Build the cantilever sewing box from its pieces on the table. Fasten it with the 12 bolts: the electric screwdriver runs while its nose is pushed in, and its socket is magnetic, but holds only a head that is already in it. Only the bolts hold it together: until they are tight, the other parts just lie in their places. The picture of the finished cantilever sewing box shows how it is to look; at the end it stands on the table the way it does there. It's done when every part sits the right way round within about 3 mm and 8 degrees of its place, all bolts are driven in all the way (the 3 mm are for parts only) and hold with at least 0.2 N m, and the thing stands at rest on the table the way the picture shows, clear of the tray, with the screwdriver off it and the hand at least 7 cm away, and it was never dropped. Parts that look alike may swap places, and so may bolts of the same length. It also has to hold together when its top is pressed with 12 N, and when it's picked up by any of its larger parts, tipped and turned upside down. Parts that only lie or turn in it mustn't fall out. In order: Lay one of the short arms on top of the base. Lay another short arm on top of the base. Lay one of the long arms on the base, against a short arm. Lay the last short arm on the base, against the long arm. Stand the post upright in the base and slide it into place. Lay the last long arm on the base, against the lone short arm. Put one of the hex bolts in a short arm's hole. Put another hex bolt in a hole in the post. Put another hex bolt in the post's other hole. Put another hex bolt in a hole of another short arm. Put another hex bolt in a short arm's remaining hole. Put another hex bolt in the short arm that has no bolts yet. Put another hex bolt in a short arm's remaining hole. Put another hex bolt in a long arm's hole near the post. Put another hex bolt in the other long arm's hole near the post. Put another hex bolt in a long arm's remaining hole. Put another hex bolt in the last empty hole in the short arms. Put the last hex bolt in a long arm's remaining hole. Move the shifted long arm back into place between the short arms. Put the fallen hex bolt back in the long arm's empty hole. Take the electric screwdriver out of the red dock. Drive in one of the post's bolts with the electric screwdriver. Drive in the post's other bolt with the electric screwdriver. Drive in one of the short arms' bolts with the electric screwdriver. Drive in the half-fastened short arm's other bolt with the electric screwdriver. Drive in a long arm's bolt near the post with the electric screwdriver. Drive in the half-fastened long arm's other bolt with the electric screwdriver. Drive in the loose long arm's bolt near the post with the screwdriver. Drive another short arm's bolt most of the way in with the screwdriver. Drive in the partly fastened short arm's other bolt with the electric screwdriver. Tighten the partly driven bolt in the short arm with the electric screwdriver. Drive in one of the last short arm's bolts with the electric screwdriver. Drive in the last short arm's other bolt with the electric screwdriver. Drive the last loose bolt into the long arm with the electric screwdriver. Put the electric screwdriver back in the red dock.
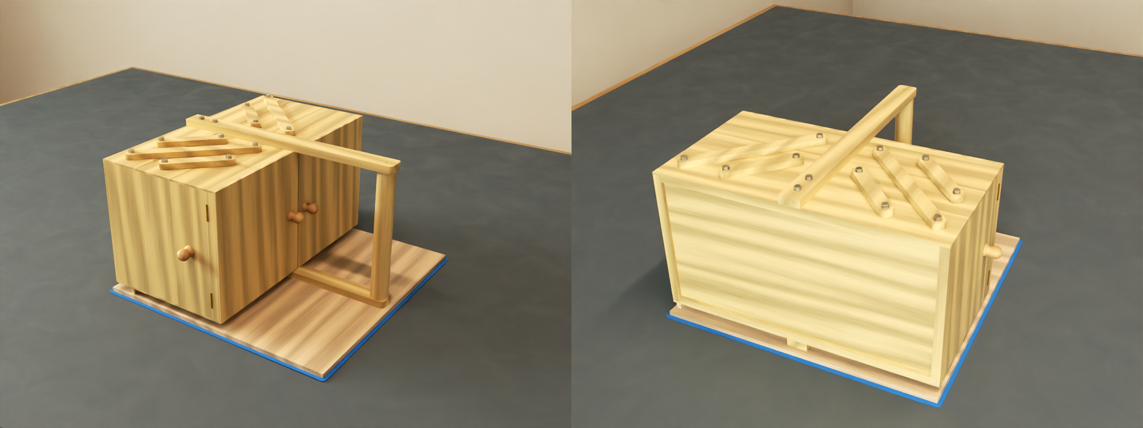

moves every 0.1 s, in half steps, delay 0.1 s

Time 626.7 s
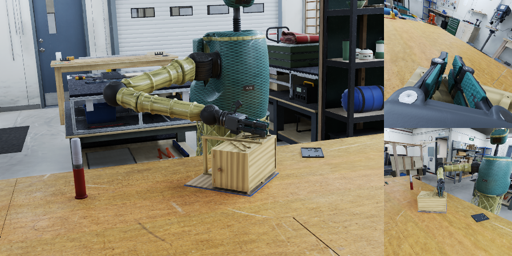C513 R567605696587519454453501412013e412576778

R536478491503500510500e527450463
R548482488504498515500e539446453
R556492487506498519500
R562502488507498523500
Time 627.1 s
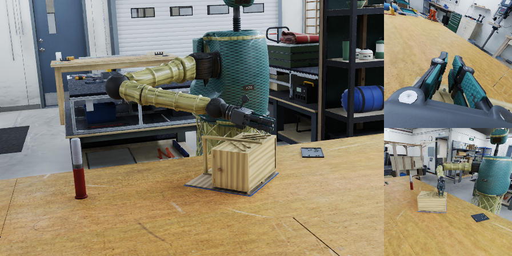C513 R574601694585526455453500411013e417566771

R570510493508498527500
R579522498510498530500
R586530507510498532504e602422433
R589534516512498534500e613426436
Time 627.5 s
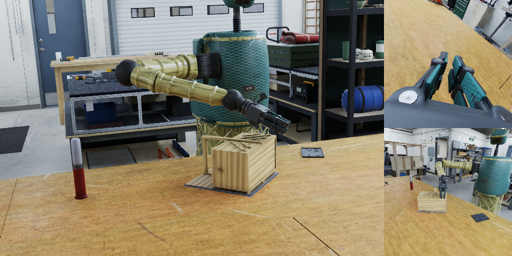C513 R588604692580543459455497411013e433549757

R588536524511496536500
R583536531512496534500e621430451
R578534538510496534504
R570538548510496532500e615452467
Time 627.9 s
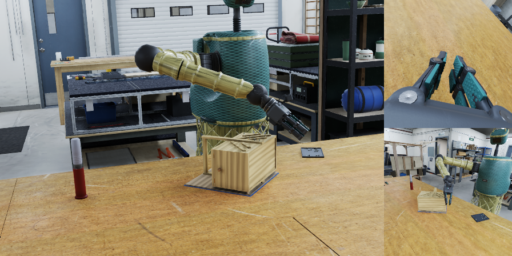C513 R607611696568564465459494409017e458534745

R565538555512496530500
R561536558512496530500e608468480
R556532562510496528506
R551532569510496528500
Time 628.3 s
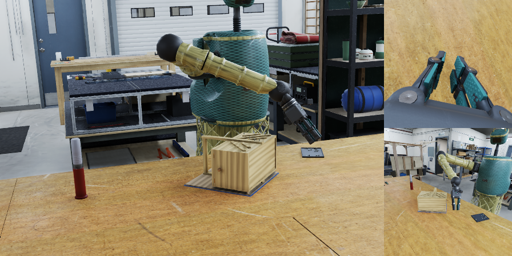C513 R621620707553581473464492407021e482525739

R547530575511494526500e594482490
R546534579511494524500
R544536580511496524500e592498494
R544534582509496523500
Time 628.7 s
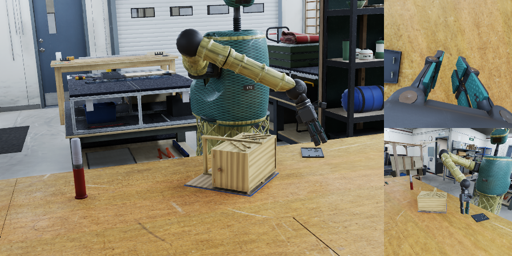C513 R631627723537591481469493405027e502521737

R539530588509496521500e591500502
R532528593509494521500
R528528592510494519500e580506507
R526528590510496519500
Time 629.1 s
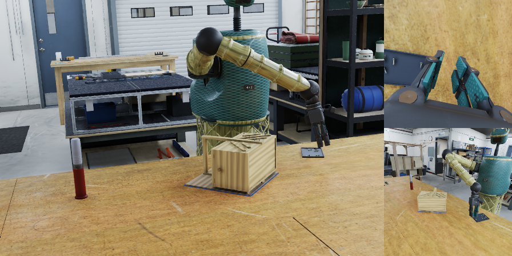C513 R639634741522597489473495404027e521521737

R523528588510496519500e573514510
R522524582510496517500
R519522573508496513500
R516520561507498511500e551514509
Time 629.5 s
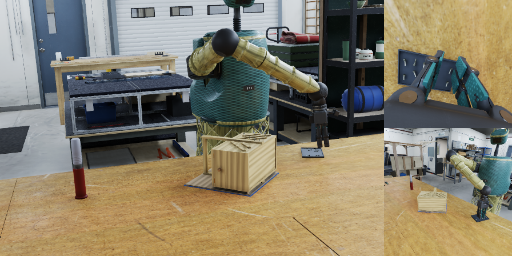C513 R645640760509600496476498403027e537523739

R512520546505498509500
R507518527
R502514512502500502500
R499510506
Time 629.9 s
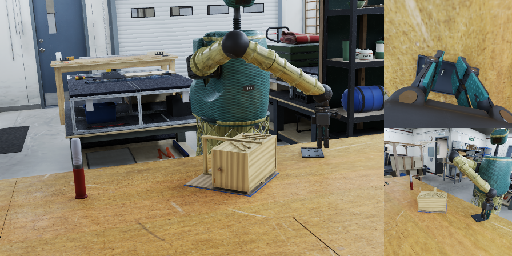C513 R647644770503600499478500403027e546525741

R500506502
hold
hold
hold
